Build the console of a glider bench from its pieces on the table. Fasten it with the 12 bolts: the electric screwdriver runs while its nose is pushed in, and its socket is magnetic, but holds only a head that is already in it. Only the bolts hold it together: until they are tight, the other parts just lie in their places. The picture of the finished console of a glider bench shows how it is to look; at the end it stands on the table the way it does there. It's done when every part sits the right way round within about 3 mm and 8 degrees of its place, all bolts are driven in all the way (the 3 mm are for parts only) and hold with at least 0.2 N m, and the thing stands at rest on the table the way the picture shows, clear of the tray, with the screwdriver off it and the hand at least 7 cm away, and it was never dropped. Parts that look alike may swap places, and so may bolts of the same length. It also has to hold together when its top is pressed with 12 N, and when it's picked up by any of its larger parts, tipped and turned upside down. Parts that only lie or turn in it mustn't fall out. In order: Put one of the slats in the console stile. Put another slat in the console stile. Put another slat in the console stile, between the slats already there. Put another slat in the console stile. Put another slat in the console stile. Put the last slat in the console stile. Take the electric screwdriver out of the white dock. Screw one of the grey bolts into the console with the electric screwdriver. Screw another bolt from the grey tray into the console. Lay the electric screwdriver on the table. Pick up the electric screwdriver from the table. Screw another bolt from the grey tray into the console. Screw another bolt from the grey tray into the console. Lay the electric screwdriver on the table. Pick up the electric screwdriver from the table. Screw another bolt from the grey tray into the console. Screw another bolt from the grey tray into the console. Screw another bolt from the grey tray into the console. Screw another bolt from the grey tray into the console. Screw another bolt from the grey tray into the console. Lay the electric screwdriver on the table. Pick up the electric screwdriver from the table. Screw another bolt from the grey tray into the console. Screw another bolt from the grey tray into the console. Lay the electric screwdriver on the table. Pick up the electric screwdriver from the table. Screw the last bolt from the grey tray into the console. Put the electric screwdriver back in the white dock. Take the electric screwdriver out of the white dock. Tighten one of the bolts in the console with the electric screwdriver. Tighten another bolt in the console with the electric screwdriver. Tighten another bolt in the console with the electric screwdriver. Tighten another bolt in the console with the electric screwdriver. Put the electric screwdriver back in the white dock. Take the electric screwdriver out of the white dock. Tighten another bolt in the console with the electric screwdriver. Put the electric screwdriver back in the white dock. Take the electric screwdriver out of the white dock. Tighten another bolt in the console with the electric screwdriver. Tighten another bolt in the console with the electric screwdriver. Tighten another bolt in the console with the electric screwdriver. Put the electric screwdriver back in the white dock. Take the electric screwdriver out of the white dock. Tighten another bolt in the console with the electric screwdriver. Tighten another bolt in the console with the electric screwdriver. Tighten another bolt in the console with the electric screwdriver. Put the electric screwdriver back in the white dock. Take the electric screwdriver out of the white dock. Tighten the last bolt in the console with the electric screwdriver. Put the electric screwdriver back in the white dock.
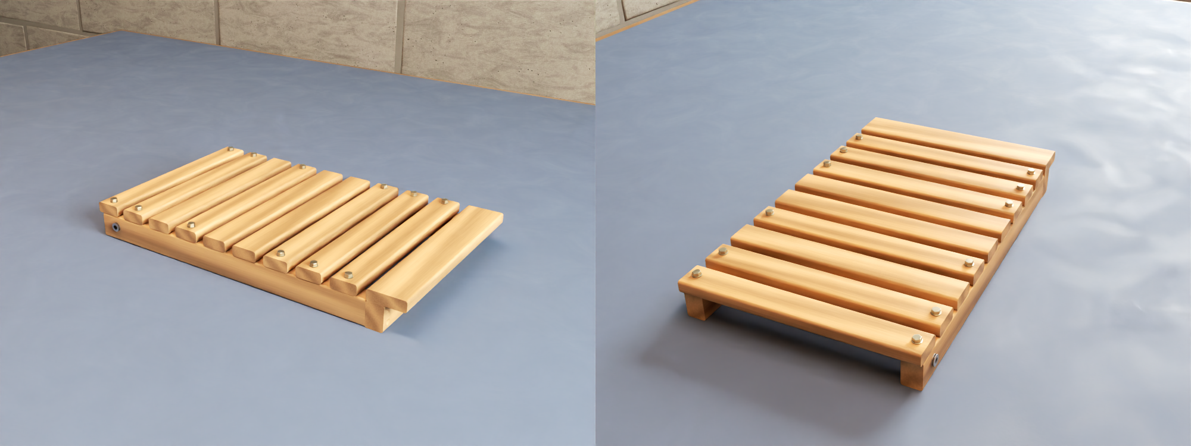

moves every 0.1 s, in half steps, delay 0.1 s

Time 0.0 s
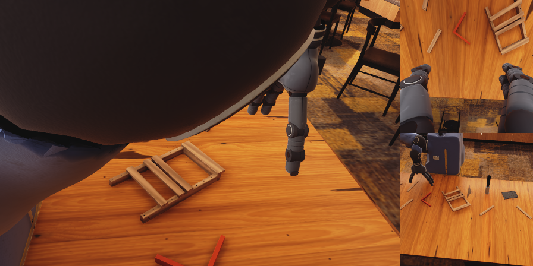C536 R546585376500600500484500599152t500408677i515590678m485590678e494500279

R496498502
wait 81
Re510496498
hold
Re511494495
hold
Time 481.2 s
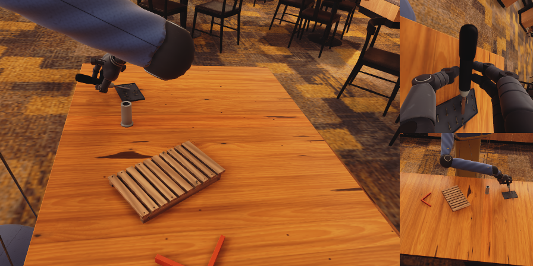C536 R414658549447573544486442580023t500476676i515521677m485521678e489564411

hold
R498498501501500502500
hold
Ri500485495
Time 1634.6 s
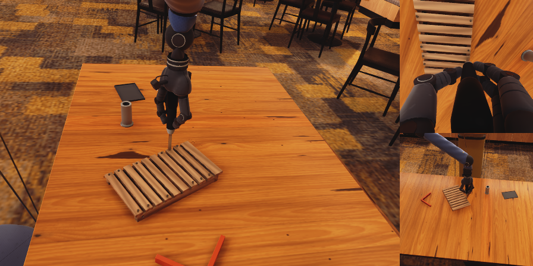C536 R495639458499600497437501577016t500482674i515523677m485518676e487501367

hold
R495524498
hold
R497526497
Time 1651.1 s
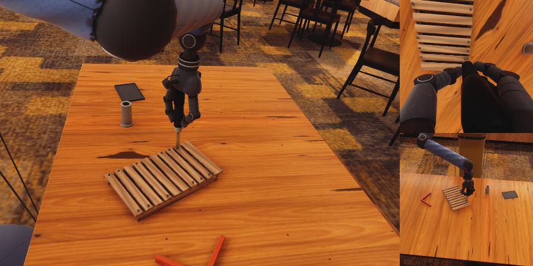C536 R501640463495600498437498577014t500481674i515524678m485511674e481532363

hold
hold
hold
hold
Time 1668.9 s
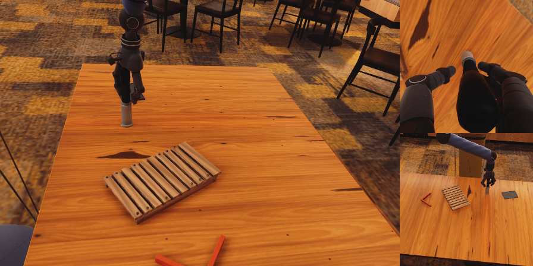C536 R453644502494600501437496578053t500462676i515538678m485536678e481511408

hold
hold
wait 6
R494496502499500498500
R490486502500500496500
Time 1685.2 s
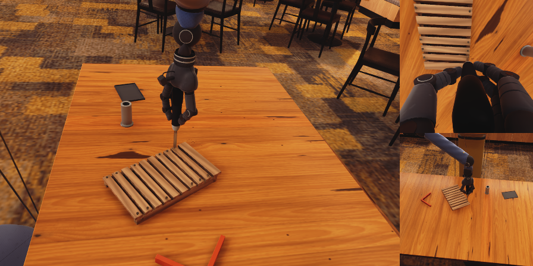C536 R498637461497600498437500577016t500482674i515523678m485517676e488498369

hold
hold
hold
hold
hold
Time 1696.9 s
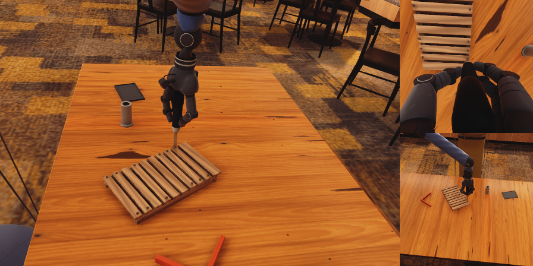C536 R499639461497600498436500577016t500482674i515523677m485516676e487501370

hold
hold
hold
hold
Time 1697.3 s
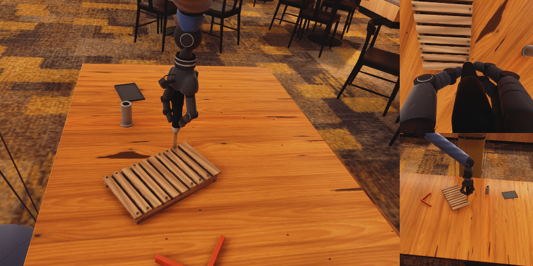C536 R499639461497600498436500577016t500482674i515523677m485516676e487501370

R493524499
R494526501
hold
R495524498
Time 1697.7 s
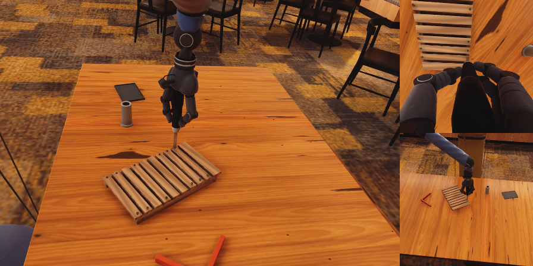C536 R499639461497600498436500577016t500482674i515523677m485516676e487501370

R495524498
hold
R495526498
hold
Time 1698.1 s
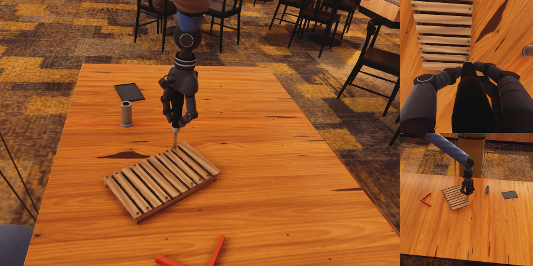C536 R499639461497600498436500577015t500482674i515523677m485516676e487501370

hold
hold
hold
Re461710434
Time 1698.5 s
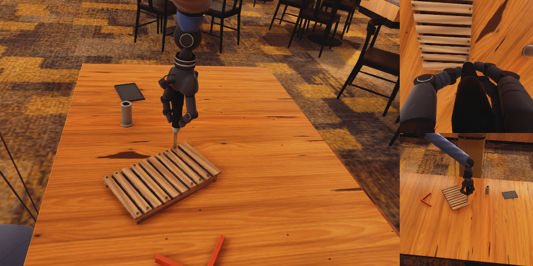C536 R499639461497600498436500577015t500482674i515523677m485516676e487501370

hold
hold
hold
R494524496
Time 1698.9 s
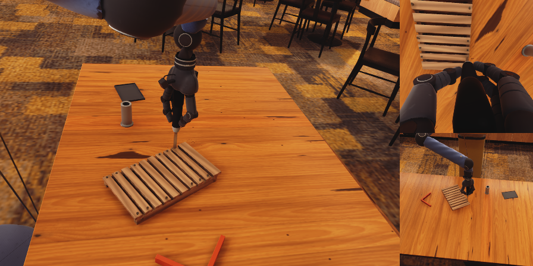C536 R499639462497600498436499577015t500482674i515523677m485515675e483524363

R493510499e502492504
R494496496498500496500e508464499
R485492485508500488500t500517493e509450466
R472496475517500478500i500481494m500489496e499462422
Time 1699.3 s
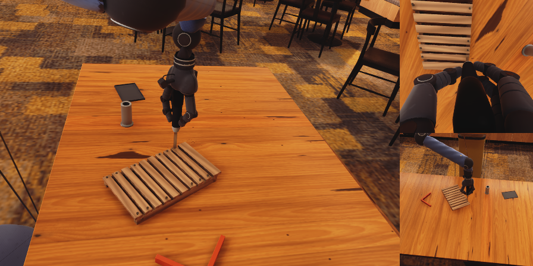C536 R499638462499600499436500577016t500482674i515524678m485516676e484521362

R464500467523500473500
R463506468524500470500
R463510470524500470500
R465512474523500473500e467534401
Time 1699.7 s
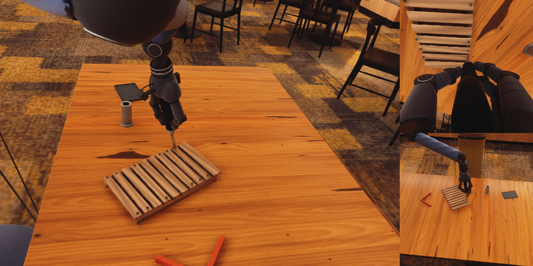C536 R492638456519597516436500577016t500481674i515524678m485516676e482518342

R472508481517500480500
R484500487512500486500
R496486500503500497500
R505472507493500505500
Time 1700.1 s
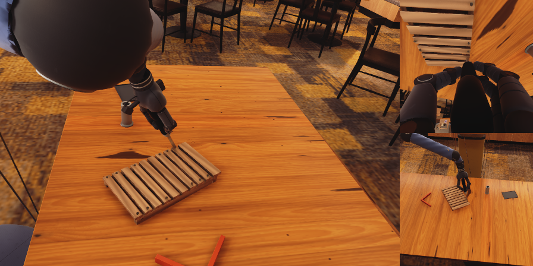C536 R488640452532591527436499577016t500481675i515523678m485515676e476524327

R517474504486500508500m500490496
R529486492482502508500
R544488481475502508500e523462555
R558488473469502509500
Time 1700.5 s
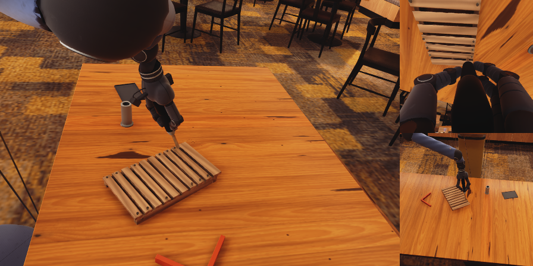C536 R495636450526595515437505577016t500481675i515523678m485515676e481516336

R565488470465502509500
R565492470463502509500e525450596
R563494473465504509500e525430611
R560494477466504508500e521426615
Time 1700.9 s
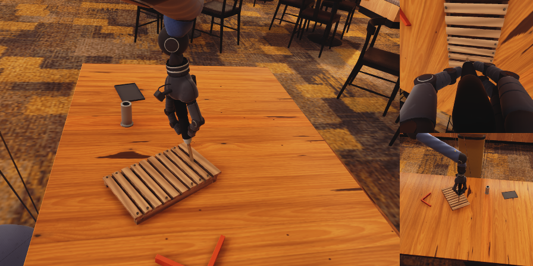C536 R509636443519598490437520575016t500481675i515523678m485515676e486505355

R544496481475502506500e512454590
R528498488482502503500
R512498493
hold
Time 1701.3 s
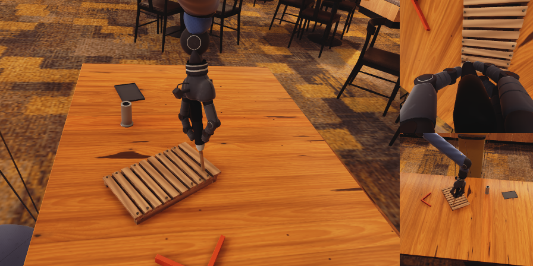C536 R516636440516596477437527573016t500481675i515523678m485515676e488499367

hold
hold
hold
hold
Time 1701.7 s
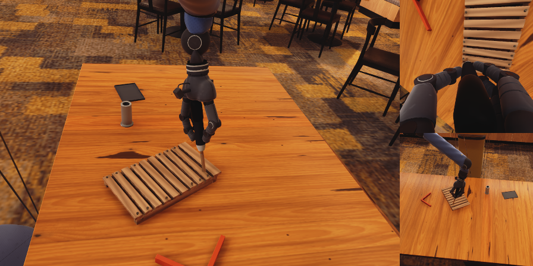C536 R517636439516596477437528573016t500481675i515523678m485515676e488499368

hold
hold
hold
hold
hold
hold
hold
hold
hold
hold
Ri500481493
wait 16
R500494500
R507494495502500504500
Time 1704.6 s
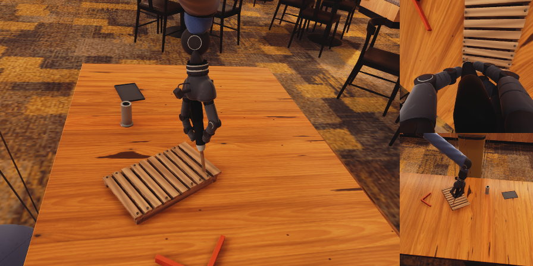C536 R517636439516596477437528573016t500481675i515523678m485515676e488499368

R511494491
R511496489502500504500
R508496492
R503496497501500502500
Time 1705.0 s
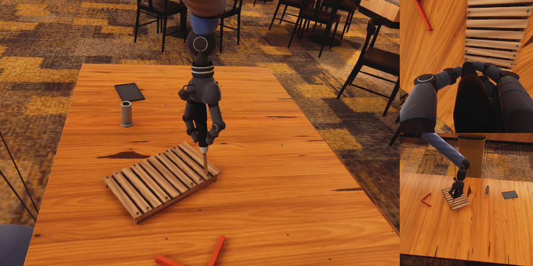C536 R520636437513597478436525573016t500481675i515523678m485515676e488499365

hold
hold
hold
R498494501
hold
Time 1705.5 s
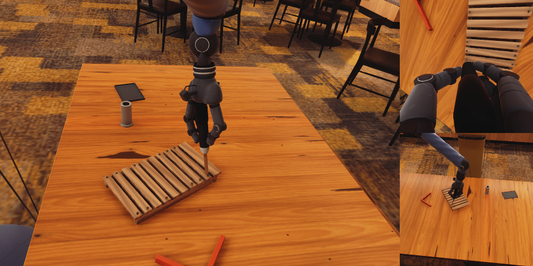C536 R520636437513597478436525573016t500481675i515523678m485515676e488499365

R498496501
R496500502
R497502503
R497502503
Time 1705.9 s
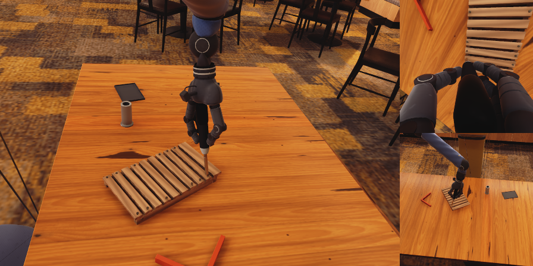C536 R520637437513597478436525573016t500481675i515523678m485515676e488499365

R498500501m500491497
R500500496
R504500494
R504500494
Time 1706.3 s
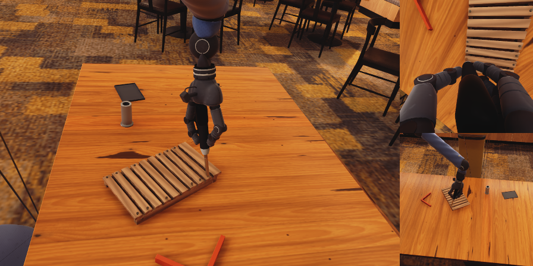C536 R520637436513597478436525573015t500482674i515524678m485515676e487500365

hold
hold
R507498491505500507500
R517496478517500514500
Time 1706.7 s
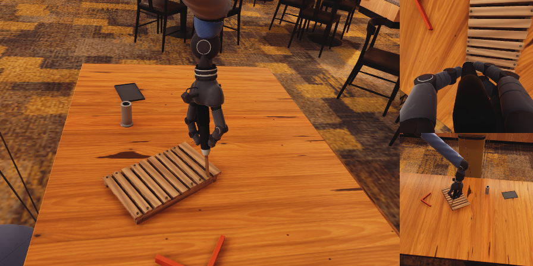C536 R521637435511597480436522573016t500482674i515524678m485515676e487500362

R523494466526502521500
R526496465527502523500
R520498474520502517500
hold
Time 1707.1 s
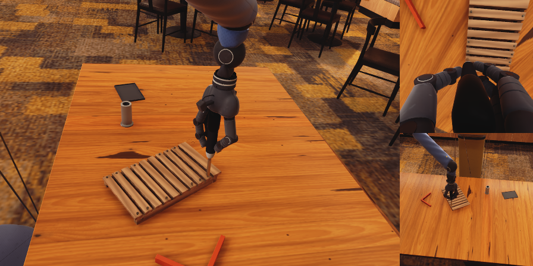C536 R526636429495600497435499576015t500481675i515523678m485515676e485502346

R497498503503500501500
hold
hold
hold
